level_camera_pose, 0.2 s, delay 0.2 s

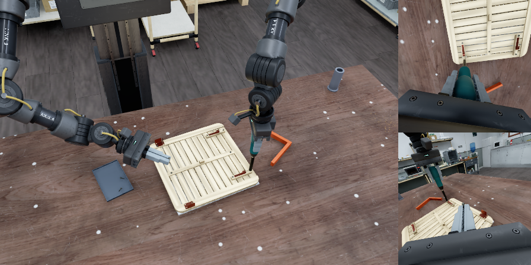R -96 852 657, 93 23 -28, -28 -1 -96, 2. L 186 832 709, 0 100 0, -6 0 100, 34. Base. Camera 1007, 1 74 67, 100 -1 0
R476713414593523472472499404002 L546708427500600500494500600034 B500500500

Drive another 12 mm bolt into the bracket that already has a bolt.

R476713414593523472472500404003 L547709428500600500494500600000
